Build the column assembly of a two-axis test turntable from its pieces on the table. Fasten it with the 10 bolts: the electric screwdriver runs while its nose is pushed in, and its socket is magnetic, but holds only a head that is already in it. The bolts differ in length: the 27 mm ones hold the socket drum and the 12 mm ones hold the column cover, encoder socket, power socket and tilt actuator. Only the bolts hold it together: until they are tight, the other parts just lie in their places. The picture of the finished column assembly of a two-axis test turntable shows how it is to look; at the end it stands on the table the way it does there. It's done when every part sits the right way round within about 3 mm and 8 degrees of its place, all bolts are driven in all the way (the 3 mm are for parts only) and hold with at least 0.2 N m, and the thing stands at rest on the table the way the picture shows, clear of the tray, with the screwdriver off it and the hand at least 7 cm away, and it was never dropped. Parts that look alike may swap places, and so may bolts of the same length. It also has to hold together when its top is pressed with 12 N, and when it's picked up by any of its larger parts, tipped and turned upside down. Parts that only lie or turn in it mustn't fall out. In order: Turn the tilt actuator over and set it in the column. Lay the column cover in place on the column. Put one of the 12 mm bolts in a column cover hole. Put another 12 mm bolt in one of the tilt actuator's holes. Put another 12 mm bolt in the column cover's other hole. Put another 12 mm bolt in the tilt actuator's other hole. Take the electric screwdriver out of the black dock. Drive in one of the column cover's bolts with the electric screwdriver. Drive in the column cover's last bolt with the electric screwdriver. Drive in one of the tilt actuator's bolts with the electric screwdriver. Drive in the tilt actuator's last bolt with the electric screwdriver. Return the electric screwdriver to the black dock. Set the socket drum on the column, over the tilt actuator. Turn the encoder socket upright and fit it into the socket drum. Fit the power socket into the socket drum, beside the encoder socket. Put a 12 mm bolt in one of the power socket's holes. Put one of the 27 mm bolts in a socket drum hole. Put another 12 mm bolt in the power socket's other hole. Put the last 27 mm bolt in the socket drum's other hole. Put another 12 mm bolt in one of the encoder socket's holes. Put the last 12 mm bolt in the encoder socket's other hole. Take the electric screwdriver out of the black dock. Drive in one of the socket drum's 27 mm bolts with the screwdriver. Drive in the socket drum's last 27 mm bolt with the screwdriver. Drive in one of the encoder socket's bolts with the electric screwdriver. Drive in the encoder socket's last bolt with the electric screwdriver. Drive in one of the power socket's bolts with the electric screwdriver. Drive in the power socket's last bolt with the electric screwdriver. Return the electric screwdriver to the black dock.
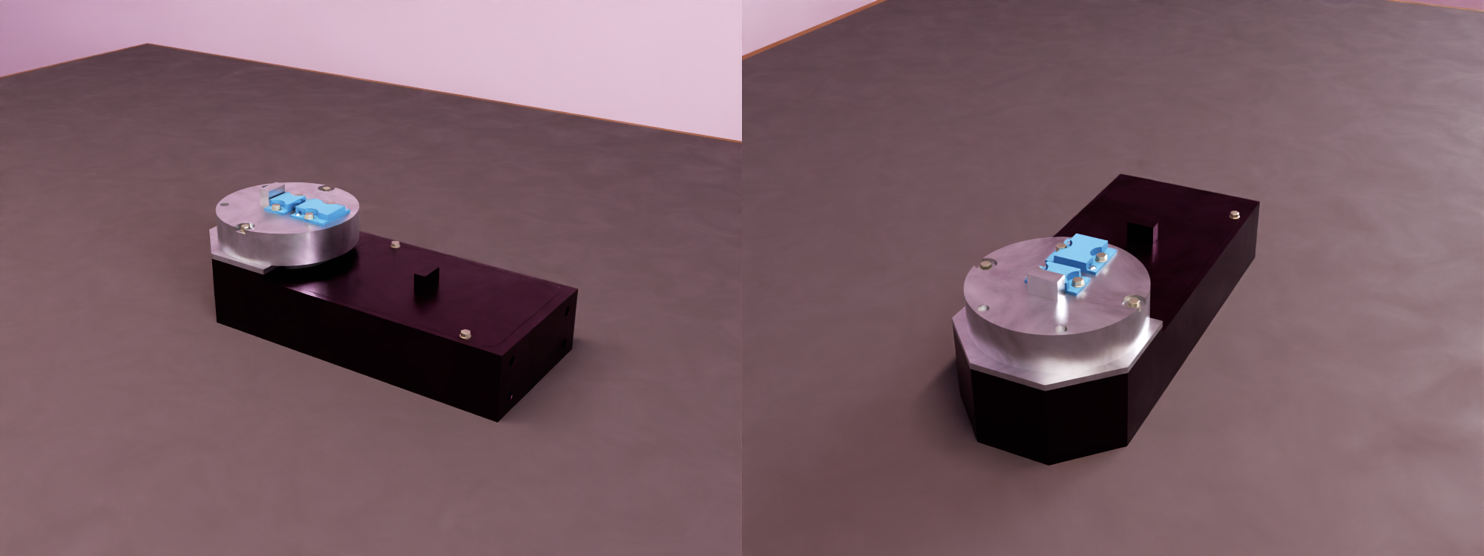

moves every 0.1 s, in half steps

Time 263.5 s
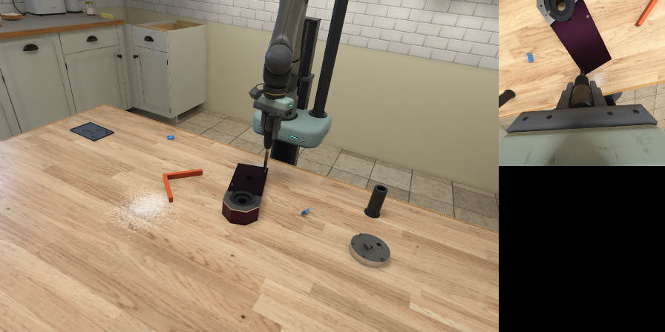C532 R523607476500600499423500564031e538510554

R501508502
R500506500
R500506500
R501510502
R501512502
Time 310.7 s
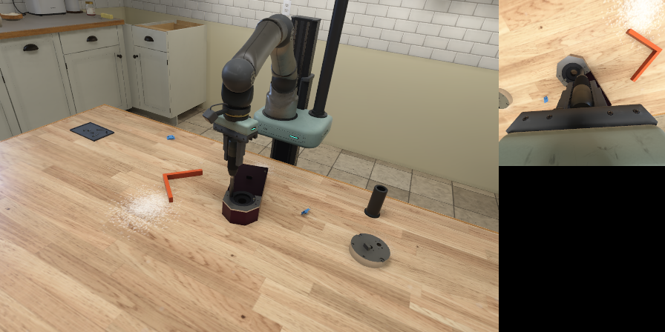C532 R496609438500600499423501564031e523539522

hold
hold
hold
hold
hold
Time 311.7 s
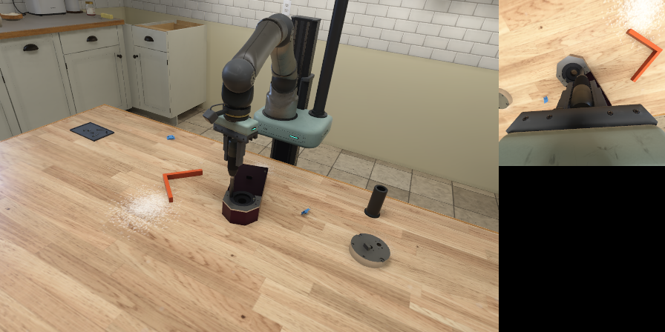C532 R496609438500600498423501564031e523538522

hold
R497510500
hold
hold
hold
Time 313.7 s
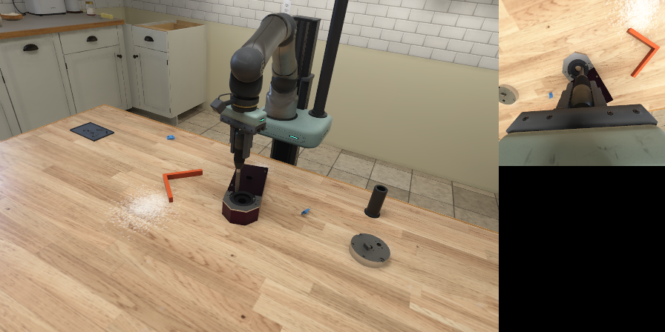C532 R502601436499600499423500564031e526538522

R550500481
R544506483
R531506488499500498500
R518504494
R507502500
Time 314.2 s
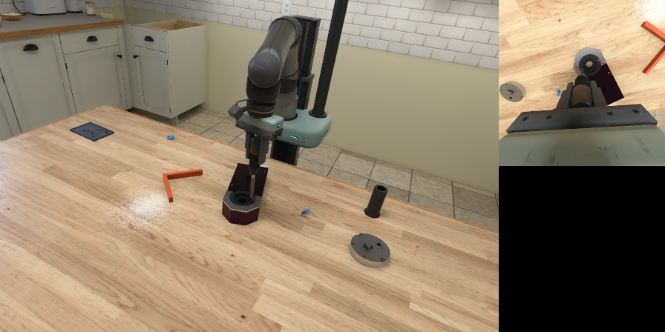C532 R510603433499600499423501564031e530539520

R503500500
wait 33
R501500502
R502502503
R504502505
R503502508
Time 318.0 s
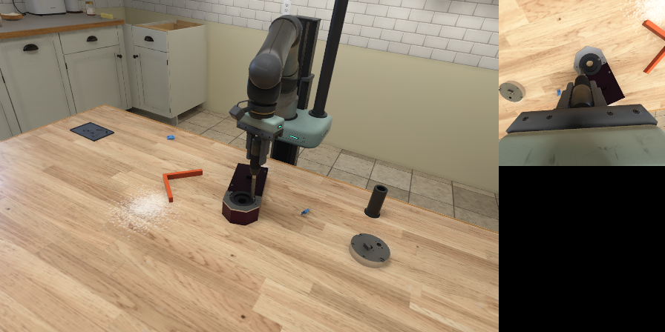C532 R511604433499600498423501564031e530538520

R504504509
R506504508
R506504508
R505504506
R502504503
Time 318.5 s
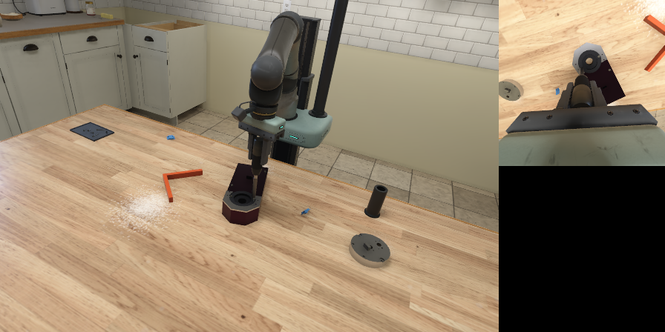C532 R512605436499600498423501564031e531536522

R500504500
R500504500
hold
R502502499
R502502496
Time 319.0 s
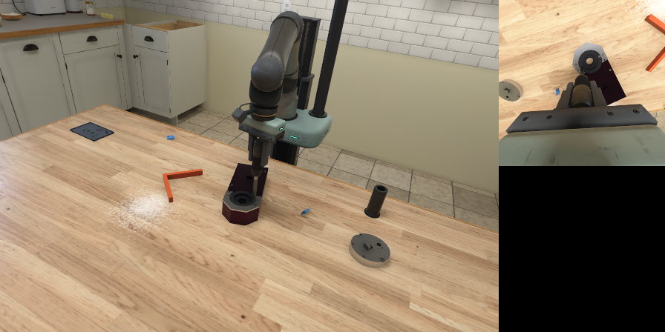C532 R512606435500600498423501564031e531536522

R502502496
hold
R499502498
R497502500
R498504501
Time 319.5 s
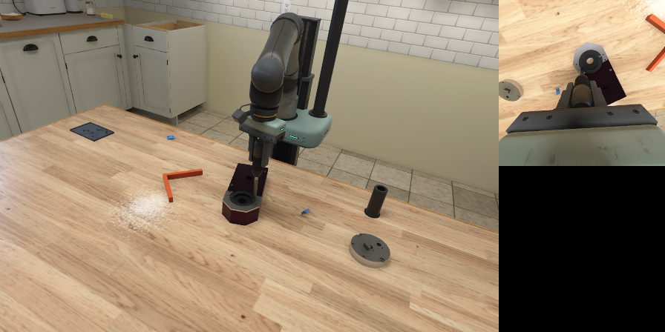C532 R513606435500600499423501564031e531537521

R498506501
R498508501
R499510498
R499510498
R499512498
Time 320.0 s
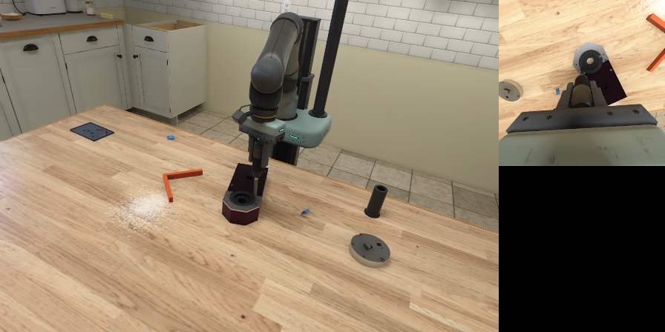C532 R513607435500600499423501564031e531537521

R499512498
hold
hold
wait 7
R499508498
R498502497
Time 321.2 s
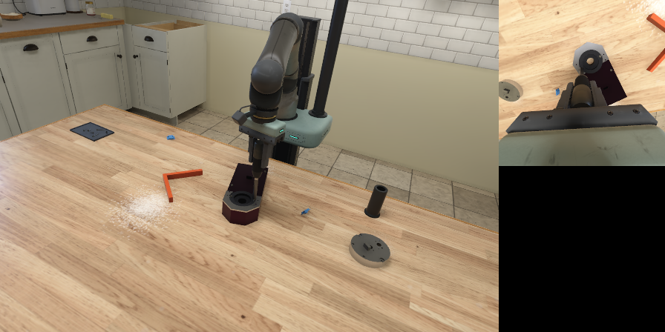C532 R513607435500600499423501564031e531537521

R498498497
R498498497
R498498497
R496500495
R500500497
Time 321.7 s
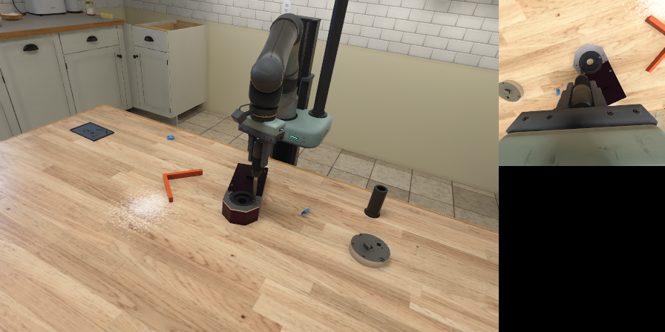C532 R512606435500600499423501564031e531537521

R506502501
R507502502
R504500505
R498500504
R494500505
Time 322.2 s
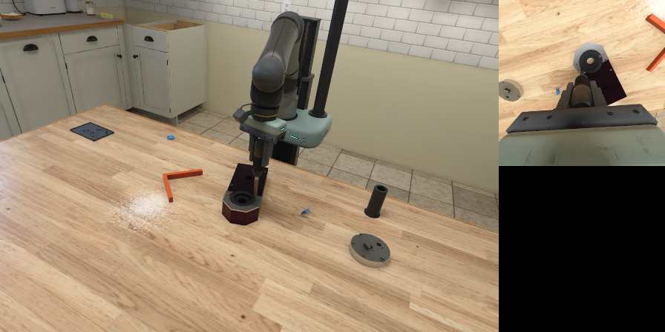C532 R513606435499600498423501564031e531536522

R494500502
R494502499
R498502497
R499500496
R502500496
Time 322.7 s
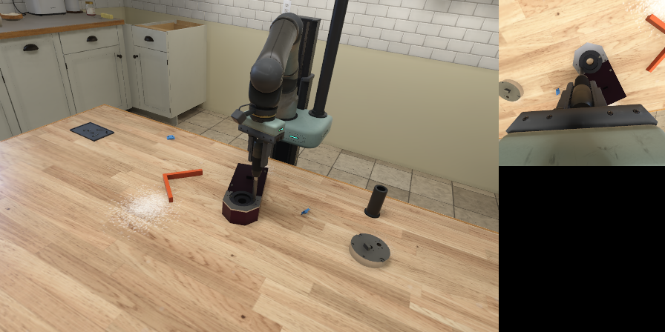C532 R512606435500600499423501564031e531537521

R503500498
R504500499
R504502502
R502502503
R500502503
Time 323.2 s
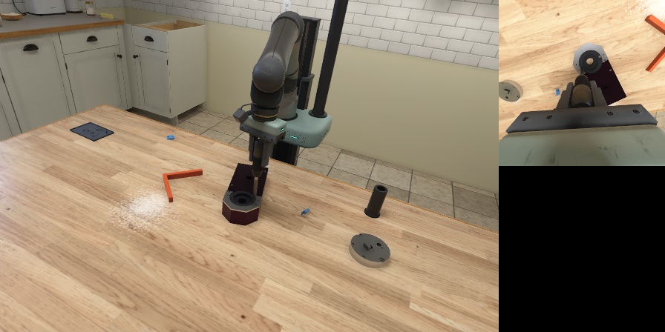C532 R513606435499600498423500564031e531536522

hold
R498502501
hold
R500502500
hold
R500504500
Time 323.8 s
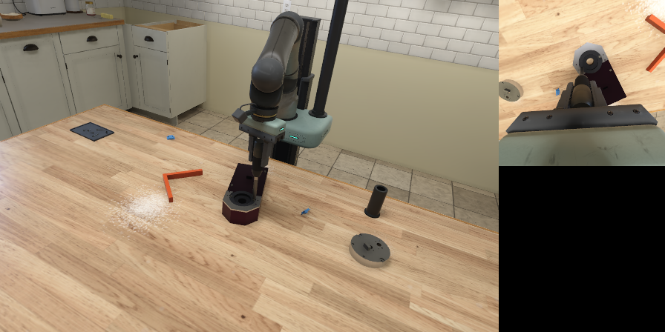C532 R513606435499600498423501564031e531536522

R499508498
R499510498
R499510498
R499510498
R500512500
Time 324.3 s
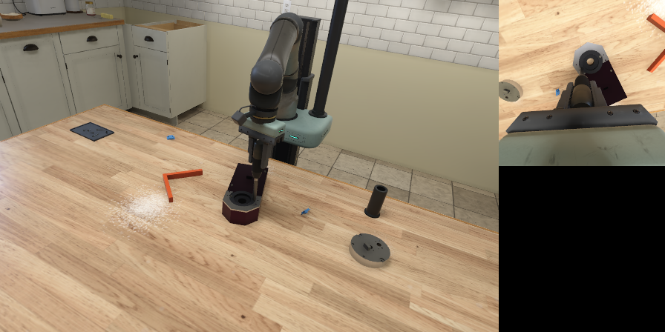C532 R513607435500600499423501564031e531537521

hold
hold
hold
hold
hold
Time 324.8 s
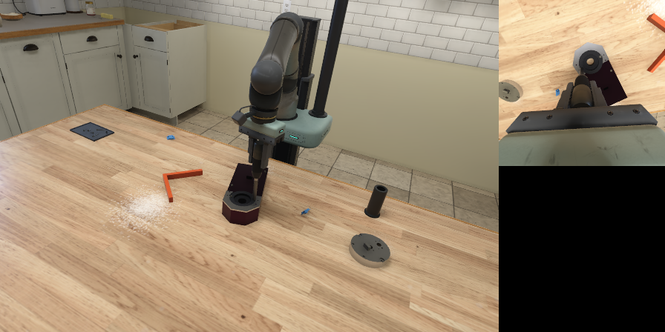C532 R513608435500600498423501564031e531537521

hold
hold
hold
hold
R499508498
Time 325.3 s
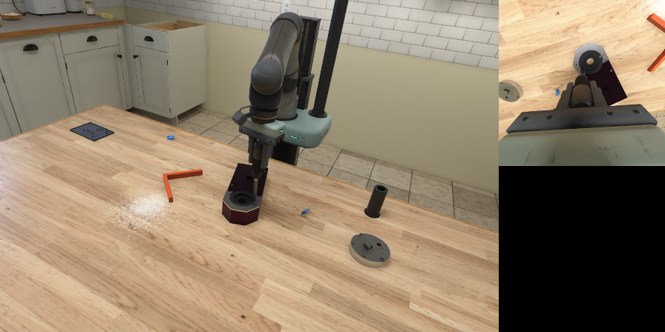C532 R513608435500600498423501564031e531537521

R499510498
hold
R500510500
hold
hold
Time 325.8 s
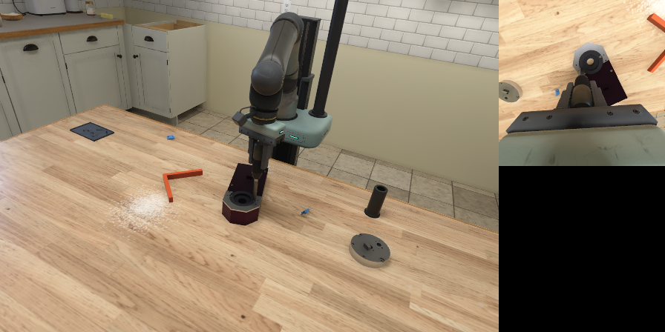C532 R513608435500600498423501564031e531537521

hold
hold
R499508498
hold
R499510498
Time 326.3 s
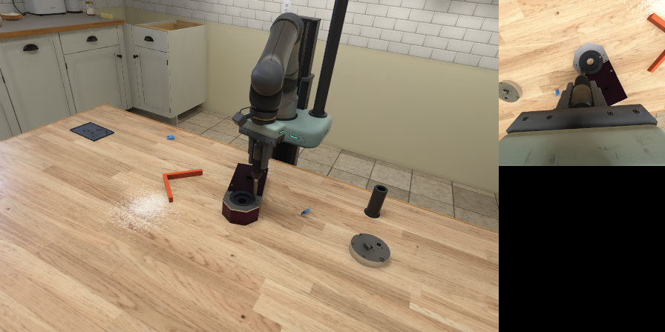C532 R513608435500600498423501564031e531537521

hold
hold
R500508500
hold
hold
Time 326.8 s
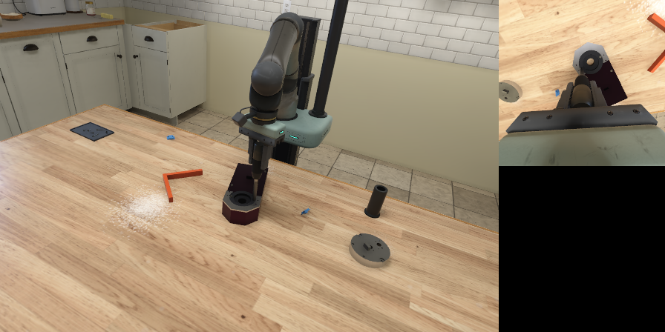C532 R513608435500600498423501564031e531537521

hold
hold
hold
hold
hold
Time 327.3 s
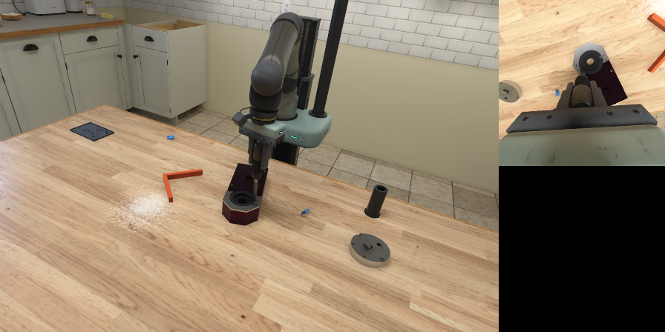C532 R513608435500600498423501564031e531537521

hold
R500508500
hold
R499508498
hold
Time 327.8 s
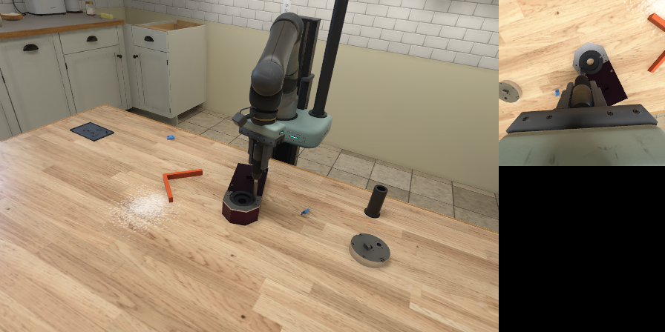C532 R513608435500600498423501564031e531537521

hold
hold
hold
R497508500
hold
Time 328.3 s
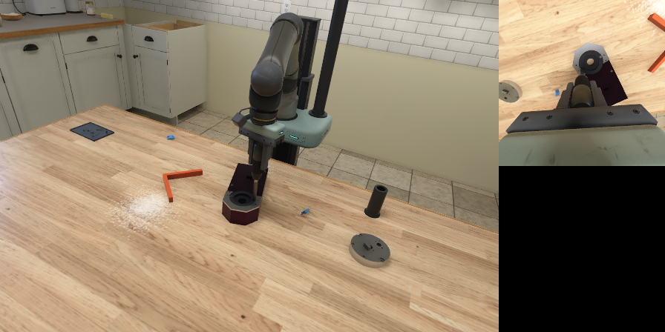C532 R513609435500600498423501564031e531537521

hold
R499508498
hold
R500508500
hold
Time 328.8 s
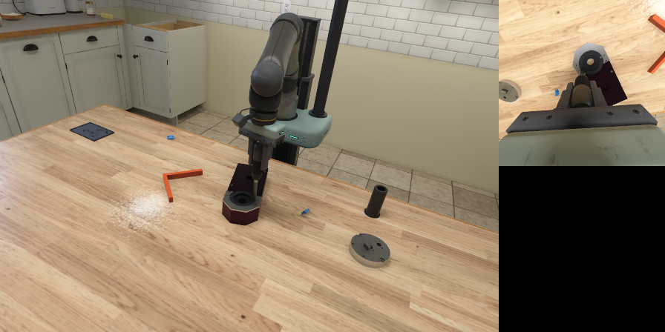C532 R513609435500600498423501563031e531537521

hold
hold
R498510501
hold
hold
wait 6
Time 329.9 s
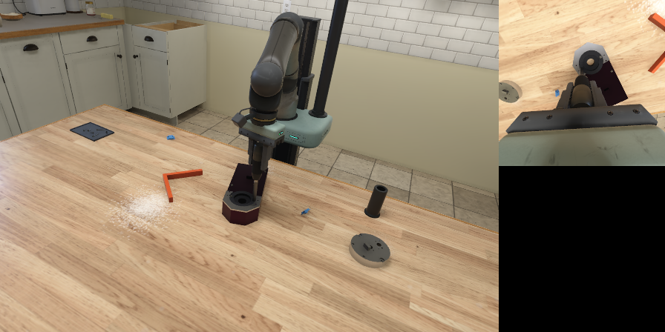C532 R513609435500600498423501564031e531537521

R499508498
R500504500
R500498500
R500484500
R500472500
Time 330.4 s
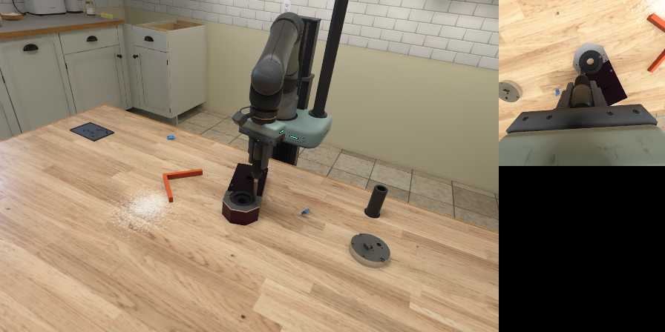C532 R513607435500600499423501564031e531537521

R500458500
R500458500
R502470499
R502478499
R502488499
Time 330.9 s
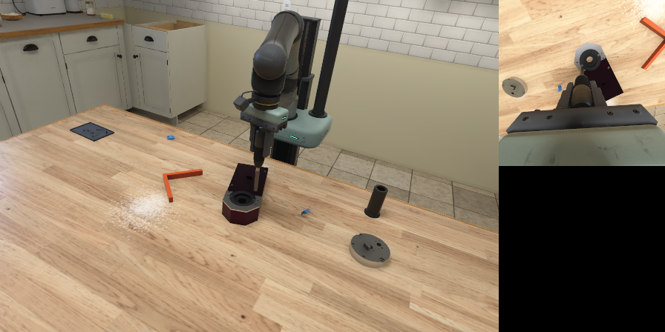C532 R513598435499600498423501564031e531536522

R499496498
hold
hold
hold
B500503500
B500513500
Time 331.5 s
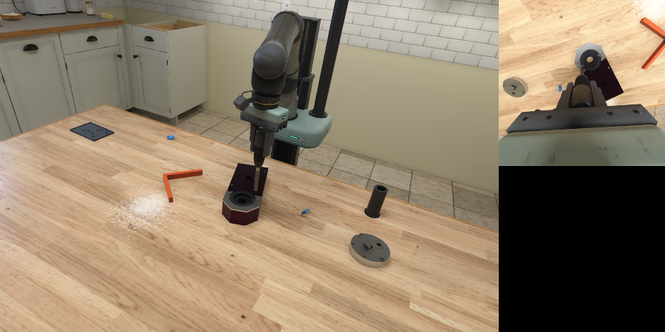C532 R513598435500600498423501564031e532536522

B500527500
B500540499
B500550499
B499555500
B499556500
